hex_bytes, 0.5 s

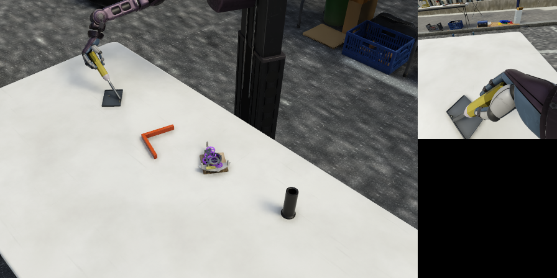R -460 1037 1620, 43 75 -51, -88 23 -41, 21, tips 13 13 104, 20 45 105, 5 47 105, -8 36 47, -18 35 42. Base. Camera 1164, 0 66 75, 100 -1 0

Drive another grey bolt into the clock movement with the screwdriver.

6147E28237F1A39B90ED9800800800800800800800800800800800800800800800800800800
